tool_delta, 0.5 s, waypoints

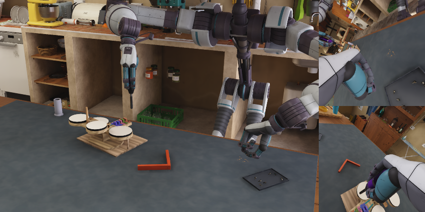R -121 506 1551, 1 100 3, -10 3 -99, 25, tips 22 35 153, 33 80 154, 9 81 154. L 341 702 1256, -35 91 -21, 57 3 -82, 0, tips 24 -50 133, 28 -66 135, 9 -55 84. Base. Camera 1547, 0 37 93, 100 0 0

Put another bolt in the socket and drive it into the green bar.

R513509495500500500485t501525492i498488497m500486494 L449444493493464479500t500499499i500502499m500500500 B500500500
